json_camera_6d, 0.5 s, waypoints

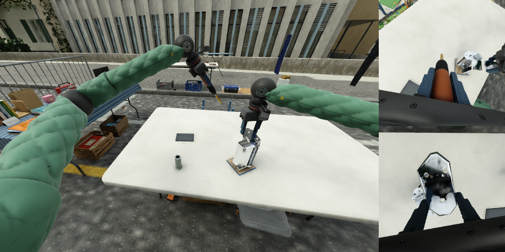R 289 26 613, 0 82 57, -100 6 -7, 55. L 99 -230 671, 58 55 60, 30 54 -79, 29. Base. Camera 668, 0 -83 -56
{"right": {"position": [0.289, 0.026, 0.613], "rotation": [0.092, 0.569, -0.817, -0.996, 0.056, -0.073], "gripper": 0.055}, "left": {"position": [0.099, -0.230, 0.671], "rotation": [0.755, -0.638, -0.151, 0.299, 0.540, -0.787], "gripper": 0.029}, "base": [0.000, 0.000, 0.000]}

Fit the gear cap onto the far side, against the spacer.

{"right": {"position": [0.212, 0.053, 0.637], "rotation": [0.385, 0.529, -0.756, -0.923, 0.219, -0.317], "gripper": 0.045}, "left": {"position": [0.098, -0.231, 0.671], "rotation": [0.754, -0.639, -0.153, 0.299, 0.540, -0.787], "gripper": 0.000}, "base": [0.000, 0.000, 0.000]}
